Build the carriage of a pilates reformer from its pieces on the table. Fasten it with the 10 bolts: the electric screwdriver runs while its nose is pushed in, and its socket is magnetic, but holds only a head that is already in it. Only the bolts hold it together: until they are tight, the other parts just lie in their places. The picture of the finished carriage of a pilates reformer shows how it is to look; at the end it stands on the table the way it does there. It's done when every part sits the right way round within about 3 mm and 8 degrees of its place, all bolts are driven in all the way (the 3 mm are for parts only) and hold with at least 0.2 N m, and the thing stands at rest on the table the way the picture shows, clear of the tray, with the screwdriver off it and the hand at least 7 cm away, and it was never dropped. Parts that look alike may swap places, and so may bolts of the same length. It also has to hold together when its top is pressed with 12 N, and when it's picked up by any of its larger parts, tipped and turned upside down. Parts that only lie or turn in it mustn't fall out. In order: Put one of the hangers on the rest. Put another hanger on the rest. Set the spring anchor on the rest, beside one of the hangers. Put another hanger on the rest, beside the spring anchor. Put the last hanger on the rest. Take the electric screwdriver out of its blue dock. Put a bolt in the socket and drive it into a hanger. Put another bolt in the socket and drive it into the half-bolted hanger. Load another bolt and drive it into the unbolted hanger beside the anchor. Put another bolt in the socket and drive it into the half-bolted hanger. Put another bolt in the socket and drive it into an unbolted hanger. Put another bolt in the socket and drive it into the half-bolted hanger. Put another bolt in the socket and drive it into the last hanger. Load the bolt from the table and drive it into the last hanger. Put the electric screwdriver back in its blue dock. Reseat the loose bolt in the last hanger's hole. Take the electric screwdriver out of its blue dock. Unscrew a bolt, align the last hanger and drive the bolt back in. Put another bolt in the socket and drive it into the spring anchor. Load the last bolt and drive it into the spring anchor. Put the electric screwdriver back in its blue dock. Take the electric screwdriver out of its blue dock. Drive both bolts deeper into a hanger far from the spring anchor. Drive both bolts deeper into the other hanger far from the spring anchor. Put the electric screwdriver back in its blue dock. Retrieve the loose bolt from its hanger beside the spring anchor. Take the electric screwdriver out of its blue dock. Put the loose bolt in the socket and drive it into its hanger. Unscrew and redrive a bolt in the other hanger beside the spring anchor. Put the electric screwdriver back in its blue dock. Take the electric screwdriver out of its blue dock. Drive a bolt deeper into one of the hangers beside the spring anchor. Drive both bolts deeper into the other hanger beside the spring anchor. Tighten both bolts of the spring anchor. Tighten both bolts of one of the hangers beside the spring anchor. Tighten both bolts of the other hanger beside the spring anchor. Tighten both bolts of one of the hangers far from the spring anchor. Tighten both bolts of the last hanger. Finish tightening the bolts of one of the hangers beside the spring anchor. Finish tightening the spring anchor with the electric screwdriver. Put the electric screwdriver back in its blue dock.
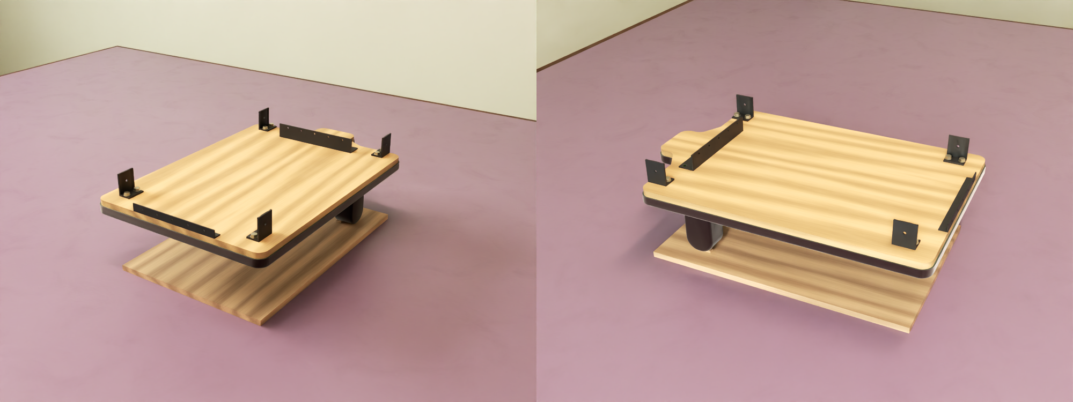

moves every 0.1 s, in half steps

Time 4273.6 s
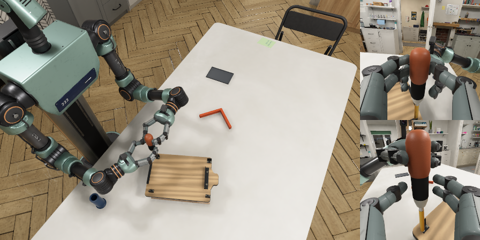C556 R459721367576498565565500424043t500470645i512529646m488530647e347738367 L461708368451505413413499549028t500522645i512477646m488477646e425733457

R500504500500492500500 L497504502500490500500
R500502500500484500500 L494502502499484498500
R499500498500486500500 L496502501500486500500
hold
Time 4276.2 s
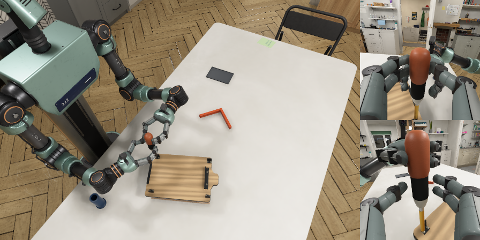C556 R459719367576498565565501424043t500470645i512529646m488530647e347738367 L461707368452505413413499548028t500522645i512477646m488477646e425733457

R498506501 L498506501
R498504501 L498504501
R498504501 L498504501
R498504501 L498504501
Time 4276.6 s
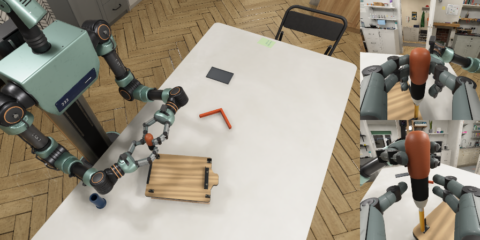C556 R459720367576498565565501424043t500470645i512529646m488530647e347738367 L461708368452505413413499548027t500522645i512477646m488477646e424733457

R498506501499496498500 L498504501500496500500
R497504500499494498500 L497502500500494500500
L497502500500494500500
L498502501
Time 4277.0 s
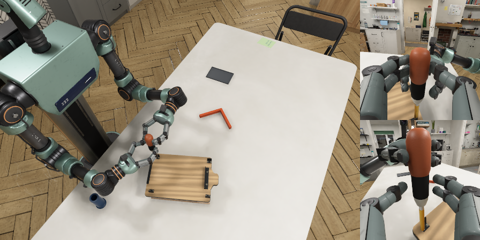C556 R459721367574498567567500426043t500470645i512529646m488530647e348738366 L461709368454504411411499546027t500522645i512477646m488477646e423733457

hold
R500496503 L500500503
L498500501i500526490
hold
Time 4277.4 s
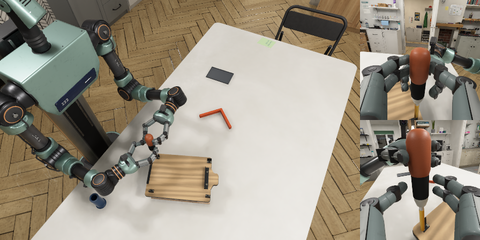C556 R459721367574498567567500426043t500470645i512529646m488530647e348738366 L461709368455504411411499545028t500522645i512477646m488477646e423733458

R498496501 L497498500
R500494503
R500494503 L498496501i500527489
R498494501 L497494502
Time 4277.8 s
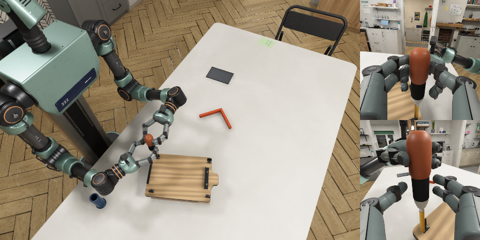C556 R459721367574498567567500426043t500470645i512529646m488530647e348738366 L461708368455505411411499545028t500522645i512477646m488477646e423733458

R497494500
R497492500 L498492501
R498492501500502500500 L498490501500502500500
R498492501500504500500 L500488503500504500500
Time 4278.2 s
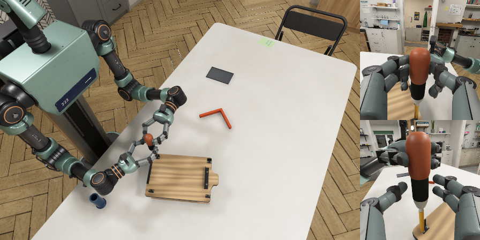C556 R459720367575498566567500425043t500470645i512529646m488530647e348738366 L461707368454505411411499546028t500522645i512477646m488477646e423733457

R498494501500504500500 L500490503500506500500
R498494501500504500500 L500490500
R498494501
L498496501500502500500
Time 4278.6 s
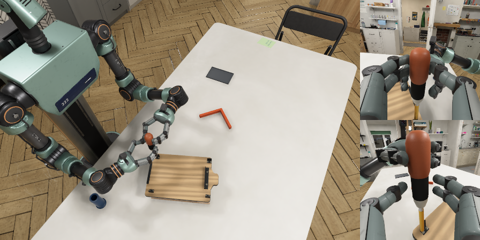C556 R459719367576498565565500424043t500470645i512529646m488530647e348738367 L461706368452505412412499548028t500522645i512477646m488477646e425733457

hold
hold
hold
R498500501
R500502503 L497500502
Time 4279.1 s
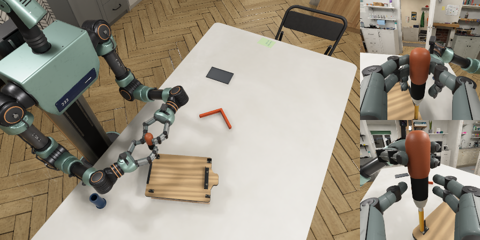C556 R459719366576498565565500424043t500470645i512529646m488530647e348738367 L461706368451505413413498549028t500522645i512477646m488477646e425732456

R500504503 L497502502
R497504502 L498504501
R497506502 L498504501
R497506500 L497504500
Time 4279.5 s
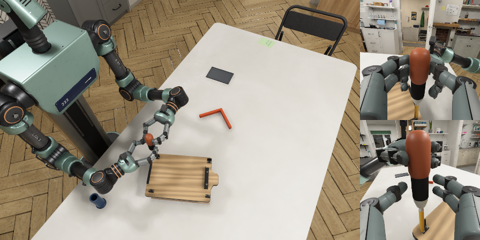C556 R459720367576498565565500424043t500470645i512529646m488530647e347738367 L461708368451505413413498549028t500522645i512477646m488477646e425733457

R498506501500498500500 L496504501499496498500
R500504500500488500500 L497502502499488498500
R500500500500482500500 L497502502500482500500
hold
